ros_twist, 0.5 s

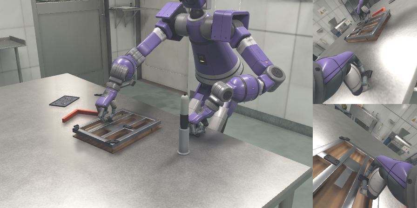R 686 -19 39, 1 5 -100, 100 9 1, 6, tips 18 32 107, 18 60 108, 7 45 63, -10 43 56. L 474 301 -4, 0 0 -100, -86 52 0, 5, tips 18 -32 107, 18 -60 108, 7 -45 63, -10 -43 56. Base. Camera 1525 1085 636, -67 -65 -35, -69 72 -1

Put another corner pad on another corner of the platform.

right_twist: {linear: {x: 0.000, y: 0.000, z: 0.000}, angular: {x: 0.00, y: 0.00, z: 0.00}}
right_gripper: {position: 0.007}
right_thumb: {thumb_x: 0.000, thumb_y: -0.014, thumb_z: 0.007}
right_index: {index_x: -0.003, index_y: 0.017, index_z: 0.007}
right_middle: {middle_x: 0.000, middle_y: 0.000, middle_z: 0.000}
right_ring: {ring_x: 0.000, ring_y: 0.000, ring_z: 0.000}
left_twist: {linear: {x: 0.002, y: -0.008, z: 0.078}, angular: {x: 0.00, y: 0.00, z: -0.01}}
left_gripper: {position: 0.000}
left_thumb: {thumb_x: 0.000, thumb_y: 0.000, thumb_z: 0.000}
left_index: {index_x: 0.000, index_y: 0.000, index_z: 0.000}
left_middle: {middle_x: 0.000, middle_y: 0.000, middle_z: 0.000}
left_ring: {ring_x: 0.000, ring_y: 0.000, ring_z: 0.000}
cmd_vel: {linear: {x: 0.000, y: 0.000}, angular: {z: 0.000}}
